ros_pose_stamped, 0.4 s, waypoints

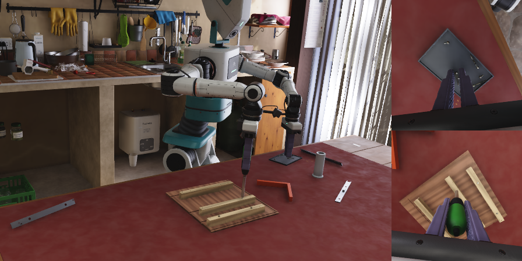R 350 -572 165, -2 -1 -100, 12 -99 0, 30. L 445 -1 29, 1 1 -100, -49 87 0, 12. Base. Camera 589 -1949 702, -29 91 -29, 95 31 5
right_pose: {position: {x: 0.3499, y: -0.5724, z: 0.1649}, orientation: {x: 0.998, y: 0.059, z: -0.009, w: 0.003}}
right_gripper: {position: 0.0300}
left_pose: {position: {x: 0.4446, y: -0.0013, z: 0.0292}, orientation: {x: -0.255, y: 0.967, z: 0.002, w: 0.004}}
left_gripper: {position: 0.0116}
base: {forward: 0.0000, left: 0.0000, turn_left: 0.000}

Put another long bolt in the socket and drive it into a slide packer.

right_pose: {position: {x: 0.3505, y: -0.5730, z: 0.1608}, orientation: {x: 0.998, y: 0.059, z: -0.007, w: 0.002}}
right_gripper: {position: 0.0000}
left_pose: {position: {x: 0.4453, y: -0.0018, z: 0.0294}, orientation: {x: -0.257, y: 0.966, z: -0.003, w: 0.000}}
base: {forward: -0.0005, left: 0.0000, turn_left: 0.001}
